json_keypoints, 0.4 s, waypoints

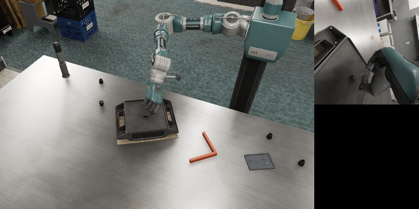R 577 -398 127, 30 -37 -88, 83 55 5, 10, tips 18 28 107, 18 62 108, 6 44 74, -10 40 66, -22 39 59. Base. Camera 1332 -39 1010, -65 -27 -71, -39 92 1
{"arm": {"points": [541.1, -353.7, 233.2, 564.5, -405.7, 126.6, 589.1, -389.4, 128.1], "thumb": [17.6, 28.4, 106.9], "index": [18.0, 62.3, 108.3], "middle": [6.0, 43.6, 74.0], "ring": [-10.2, 40.1, 65.7], "little": [-21.5, 39.3, 59.1]}, "base": [0.0, 0.0, 0.000]}

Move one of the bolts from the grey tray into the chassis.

{"arm": {"points": [552.8, -272.9, 242.8, 570.8, -315.9, 131.5, 592.0, -302.5, 132.6], "thumb": [17.5, 32.4, 105.9], "index": [17.5, 60.9, 108.2], "middle": [5.7, 43.8, 73.6], "ring": [-10.2, 40.4, 65.2], "little": [-21.6, 39.4, 58.7]}, "base": [0.1, 0.0, 0.000]}
